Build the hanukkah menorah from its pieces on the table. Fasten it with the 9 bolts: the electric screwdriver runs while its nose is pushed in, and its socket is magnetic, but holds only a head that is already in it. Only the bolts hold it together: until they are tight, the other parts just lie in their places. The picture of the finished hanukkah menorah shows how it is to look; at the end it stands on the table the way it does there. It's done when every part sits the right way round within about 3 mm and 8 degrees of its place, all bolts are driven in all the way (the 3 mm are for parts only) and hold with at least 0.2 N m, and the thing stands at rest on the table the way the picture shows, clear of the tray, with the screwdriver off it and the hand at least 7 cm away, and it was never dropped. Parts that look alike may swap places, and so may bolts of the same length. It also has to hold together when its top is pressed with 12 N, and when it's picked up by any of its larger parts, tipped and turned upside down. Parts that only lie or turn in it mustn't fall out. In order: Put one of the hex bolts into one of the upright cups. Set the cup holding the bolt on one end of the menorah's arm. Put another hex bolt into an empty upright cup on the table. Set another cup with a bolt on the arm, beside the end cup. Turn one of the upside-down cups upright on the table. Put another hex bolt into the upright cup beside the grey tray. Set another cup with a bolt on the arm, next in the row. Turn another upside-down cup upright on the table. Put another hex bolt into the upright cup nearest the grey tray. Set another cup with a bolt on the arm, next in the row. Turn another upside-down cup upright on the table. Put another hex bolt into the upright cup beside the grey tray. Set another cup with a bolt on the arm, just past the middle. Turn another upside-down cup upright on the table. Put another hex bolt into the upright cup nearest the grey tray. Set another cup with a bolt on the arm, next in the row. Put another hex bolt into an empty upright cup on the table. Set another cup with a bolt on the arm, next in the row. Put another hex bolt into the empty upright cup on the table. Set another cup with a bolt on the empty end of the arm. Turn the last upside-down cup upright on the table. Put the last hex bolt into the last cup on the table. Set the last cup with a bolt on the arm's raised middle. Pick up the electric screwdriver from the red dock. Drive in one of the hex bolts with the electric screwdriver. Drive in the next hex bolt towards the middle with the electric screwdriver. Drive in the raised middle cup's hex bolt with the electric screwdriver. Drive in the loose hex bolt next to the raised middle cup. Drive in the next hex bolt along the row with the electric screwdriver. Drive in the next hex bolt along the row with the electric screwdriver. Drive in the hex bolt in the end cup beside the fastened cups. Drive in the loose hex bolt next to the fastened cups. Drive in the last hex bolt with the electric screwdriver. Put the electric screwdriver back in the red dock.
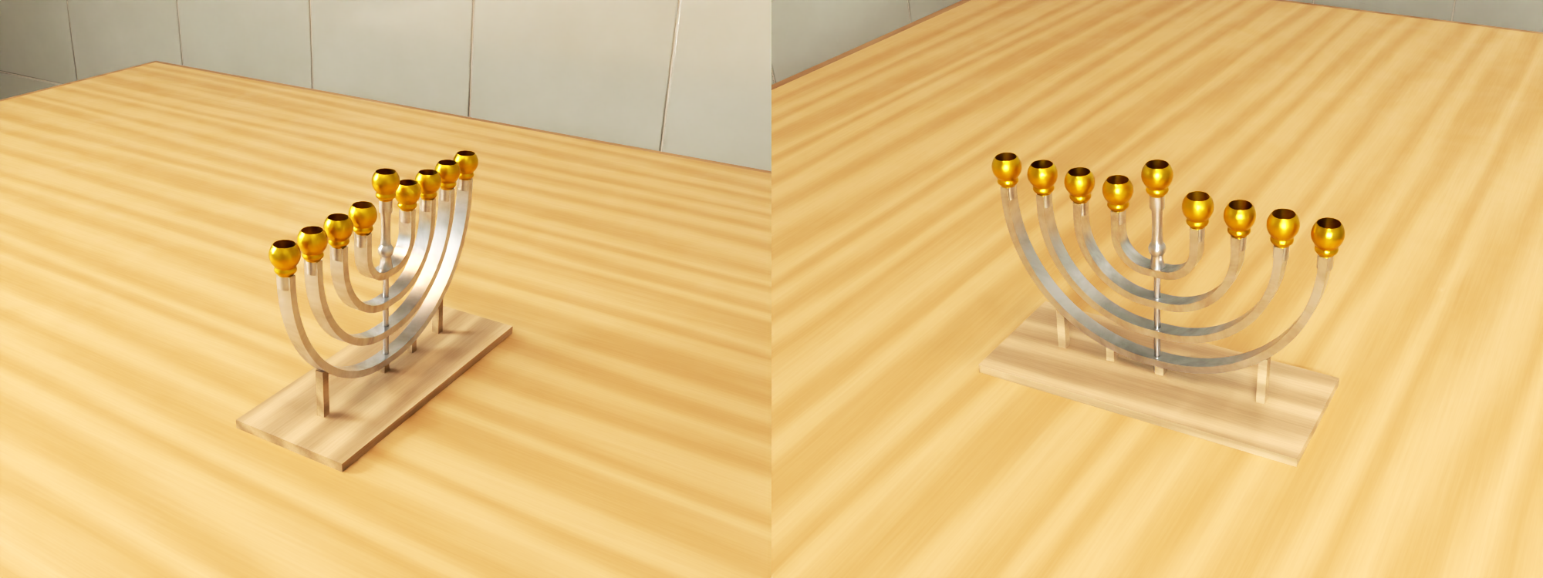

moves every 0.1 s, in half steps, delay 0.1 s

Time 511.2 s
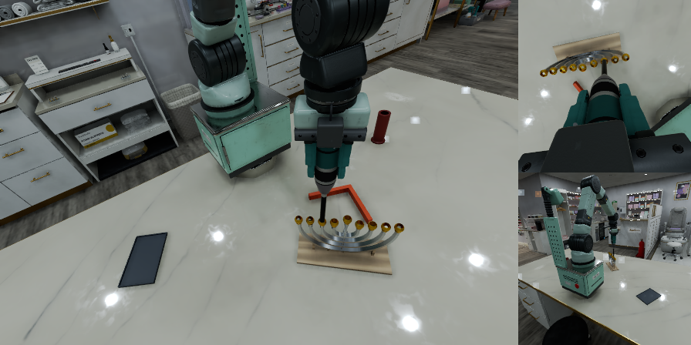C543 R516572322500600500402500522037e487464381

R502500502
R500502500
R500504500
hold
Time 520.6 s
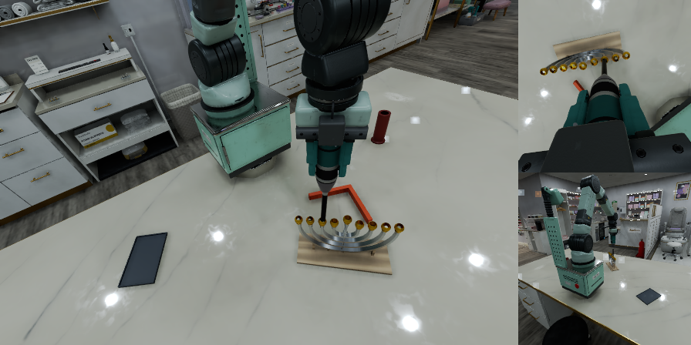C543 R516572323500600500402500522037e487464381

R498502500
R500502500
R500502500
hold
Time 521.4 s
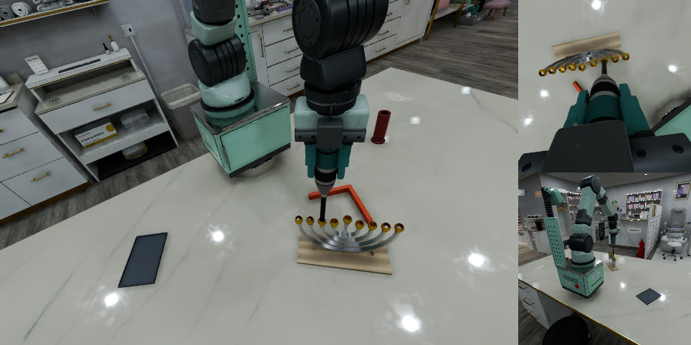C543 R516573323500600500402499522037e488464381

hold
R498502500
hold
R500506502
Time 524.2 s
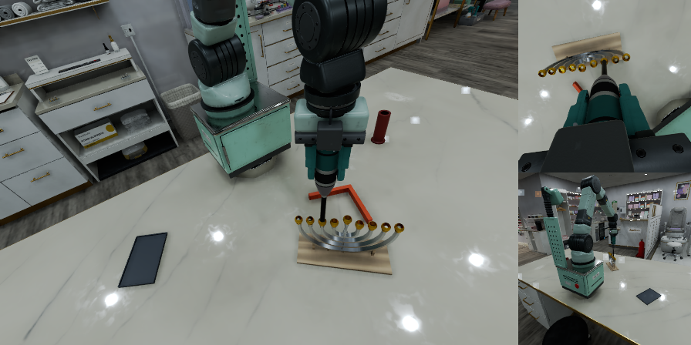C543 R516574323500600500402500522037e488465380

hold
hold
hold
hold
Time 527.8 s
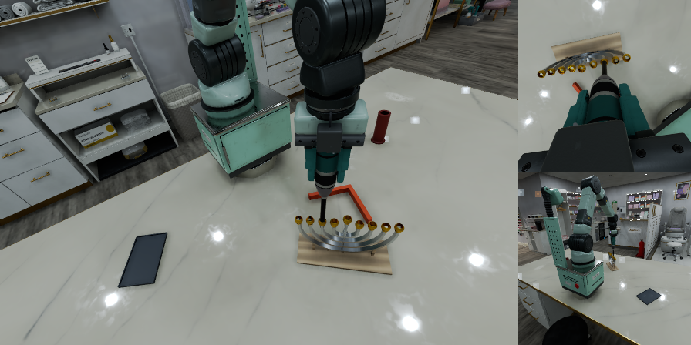C543 R516575323500600500402500522037e488465380

hold
R498508500
hold
hold
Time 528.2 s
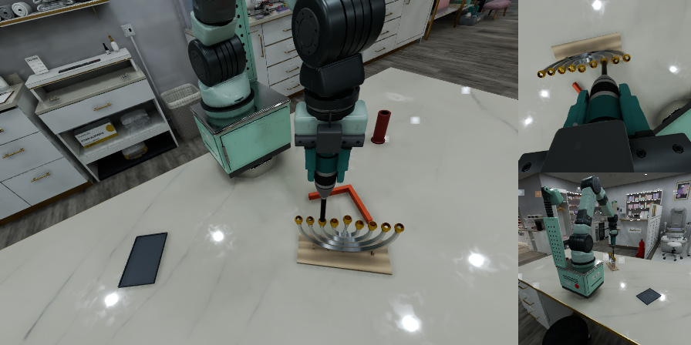C543 R516575323500600500402500521037e488465380

R500506502
hold
hold
hold
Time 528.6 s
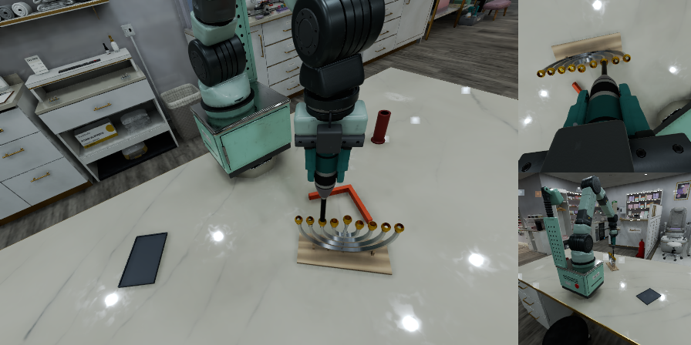C543 R516575323500600500402500520037e488465380

hold
hold
hold
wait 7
R500502500500496500500
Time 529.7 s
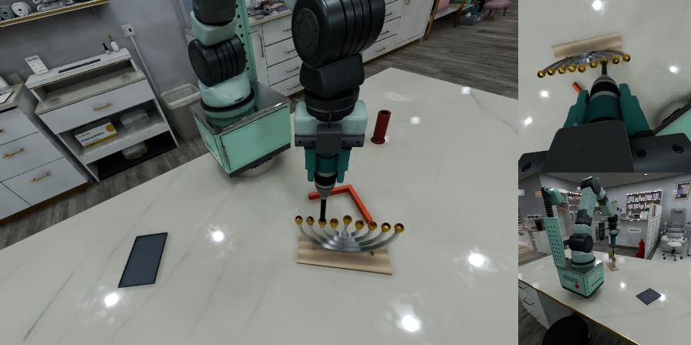C543 R516575323500600500402500521037e488465380

R500496500500492500500
R500484498500488500500
R498472500500488500500
R496466500
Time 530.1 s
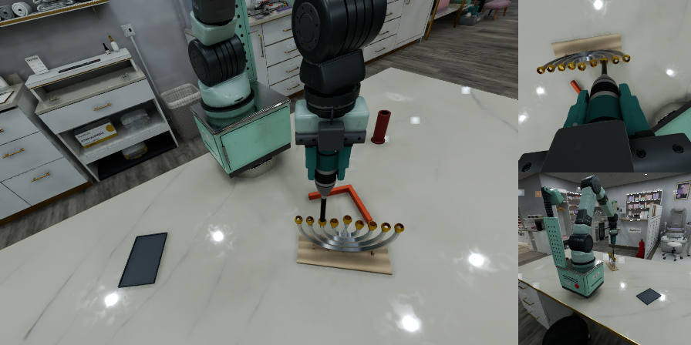C543 R516572323500600500401500514037e487464381

R492472501500500500500
R477484506500508500500
R467494510500514500500
R473504508500512500500
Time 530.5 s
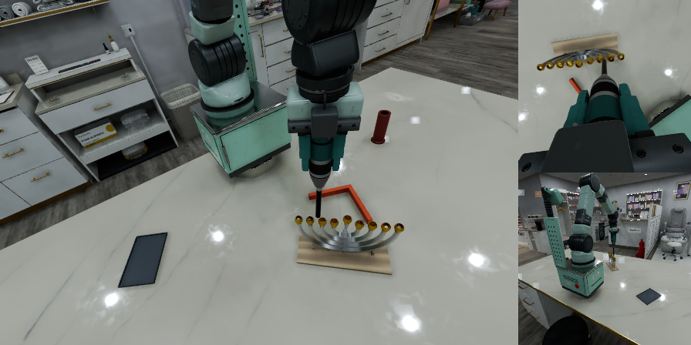C543 R512569324500600500401500517037e485463383

R488508503500506500500
R496508502
hold
R500498500
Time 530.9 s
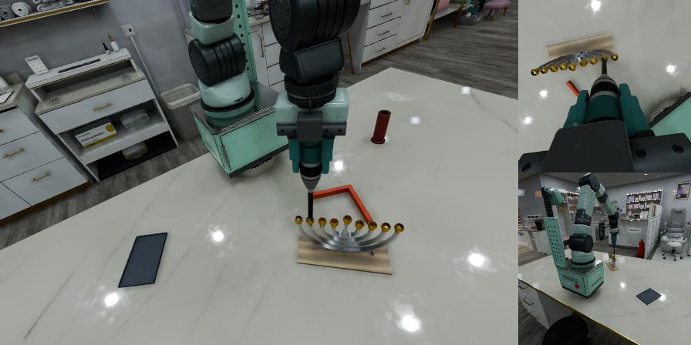C543 R510571324500600500402500521037e484462384

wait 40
R498498498
R498500498
R498502498
R500502500
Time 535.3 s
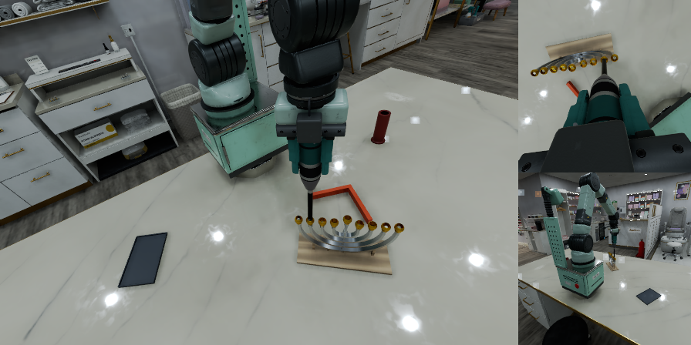C543 R509571324500600500402500521037e484462384

R500502500
R500502500
R500502500
hold
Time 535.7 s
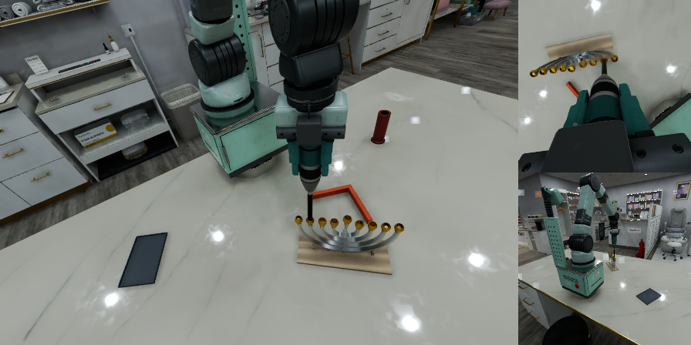C543 R509572324500600500402500521037e484463383

hold
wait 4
R504498498
hold
R504498498
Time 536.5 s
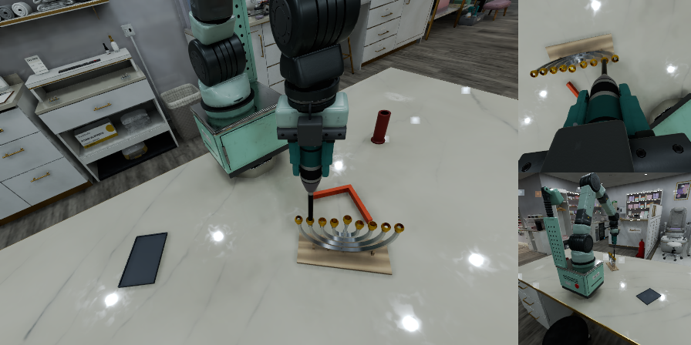C543 R510572324500600500402500521037e484463383

hold
hold
hold
R496498502
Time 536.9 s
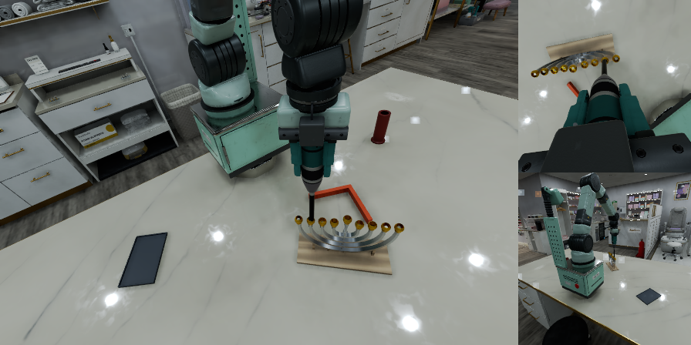C543 R510572324500600500402500521037e484463383

R494498504
R496500502
R500502500
R500504500
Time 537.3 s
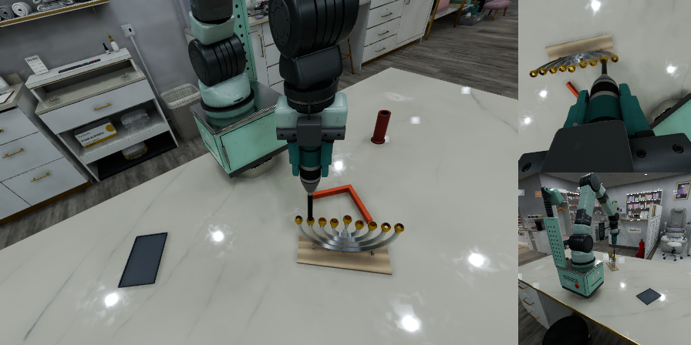C543 R509572324500600500402500521037e484463383

hold
hold
hold
R500502498
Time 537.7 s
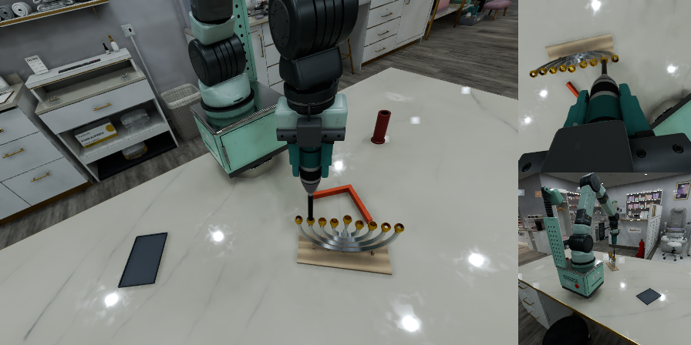C543 R510573324500600500402500521037e484463383

hold
R502502500
R500504502
hold
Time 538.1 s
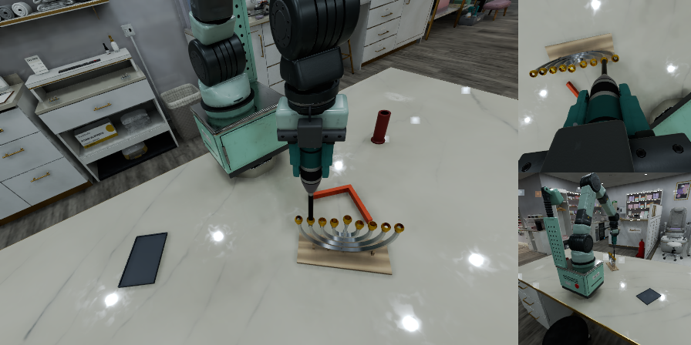C543 R510573324500600501402500521037e484463382

R500506500
R500506500
R500506500
hold
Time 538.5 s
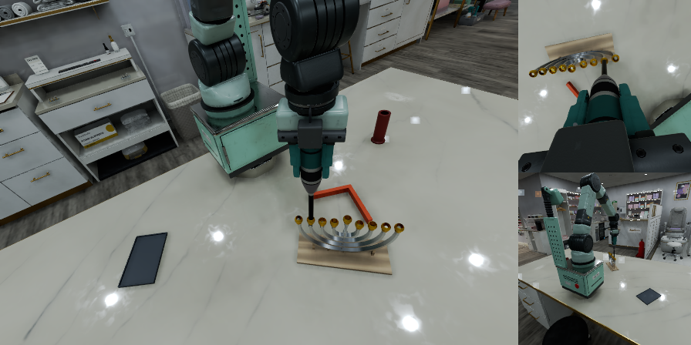C543 R510573324500600500402500521037e484463382

hold
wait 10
R498500500
R498496500
R498492500
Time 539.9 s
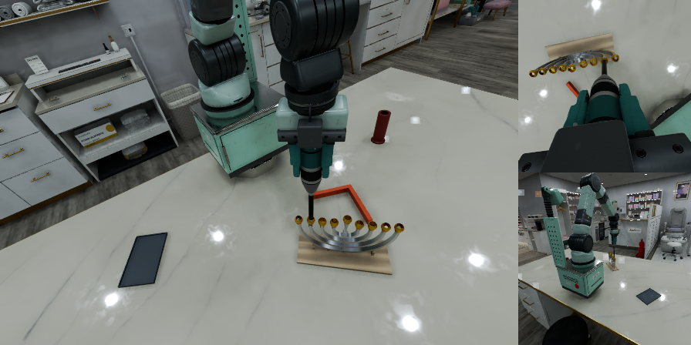C543 R510573324500600500402500521037e484463382

R500492500
hold
hold
R500496498
hold
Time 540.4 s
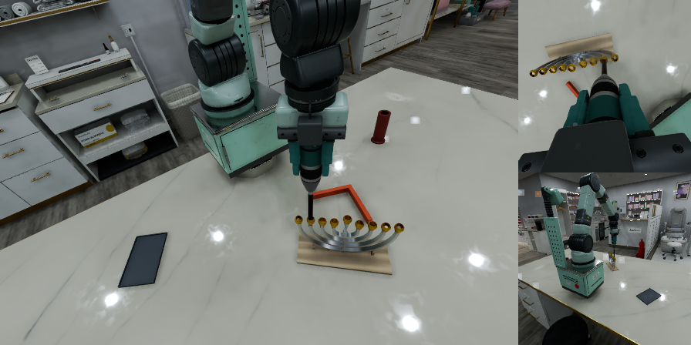C543 R510572324500600500402500521037e484463383

hold
R500498500
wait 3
R500498496
hold
R498498496
hold
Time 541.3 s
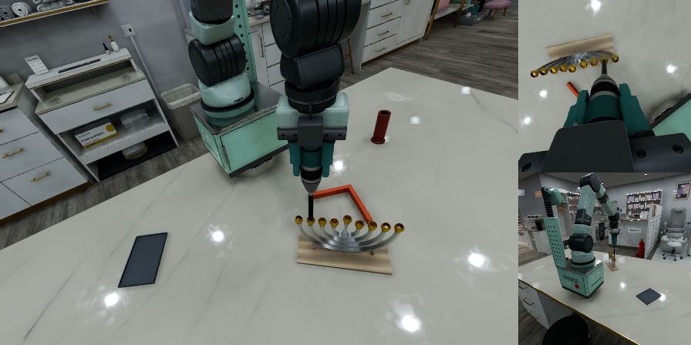C543 R510572324500600500402500521037e484463383

hold
R500498502
R502498504
R502500506
